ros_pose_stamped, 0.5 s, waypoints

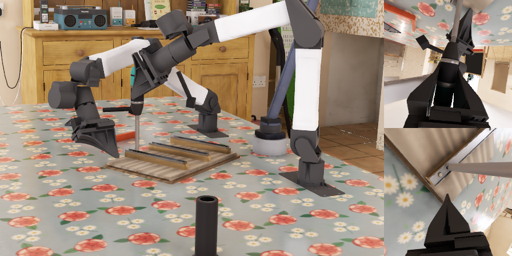R 465 -9 32, -13 58 -80, -15 79 60, 0. L 407 -4 189, 64 -56 -53, 66 75 0, 34. Camera 938 1542 473, -40 -89 -22, -92 40 2
right_pose: {position: {x: 0.4650, y: -0.0087, z: 0.0319}, orientation: {x: 0.093, y: -0.945, z: -0.312, w: 0.036}}
right_gripper: {position: 0.0000}
left_pose: {position: {x: 0.4070, y: -0.0039, z: 0.1888}, orientation: {x: 0.307, y: 0.818, z: -0.169, w: 0.456}}
left_gripper: {position: 0.0344}

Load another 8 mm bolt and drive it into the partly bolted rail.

right_pose: {position: {x: 0.4648, y: -0.0088, z: 0.0319}, orientation: {x: 0.092, y: -0.945, z: -0.312, w: 0.036}}
left_pose: {position: {x: 0.4071, y: -0.0040, z: 0.1862}, orientation: {x: 0.306, y: 0.817, z: -0.170, w: 0.457}}
left_gripper: {position: 0.0241}
